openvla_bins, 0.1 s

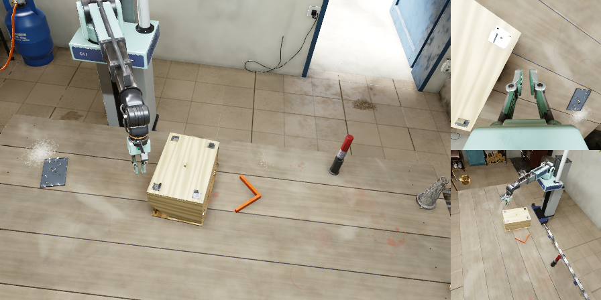R -316 70 1423, -10 81 58, -91 17 -39, 13. Base. Camera 1339, 8 -65 -75

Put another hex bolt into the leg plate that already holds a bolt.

111 124 133 136 110 128 35 128 128 128
